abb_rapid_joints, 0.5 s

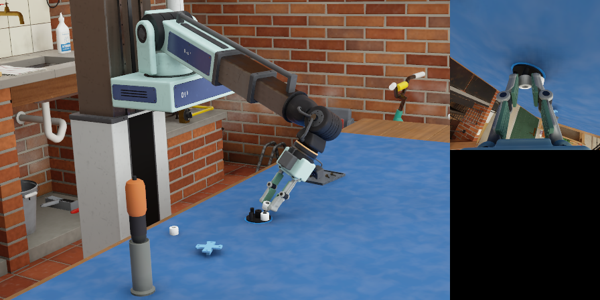R joints 20 74 123 107 -32 -92 87, 580 -317 798, -43 -41 -80, 90 -30 -32, 20. Torso joints 677. Base. Camera 1461 -1806 1379, -54 80 -25, 83 55 -4
MoveAbsJ [19.7,74.5,123.2,107.3,-32.1,-92.4,87.3], vmax, fine, tool0;
g_MoveTo 19.6;
Set_torso [676.7];
Set_base [0.0,0.0,0.0];

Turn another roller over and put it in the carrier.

MoveAbsJ [19.8,74.0,97.4,81.8,-32.2,-80.4,94.5], vmax, fine, tool0;
g_MoveTo 8.6;
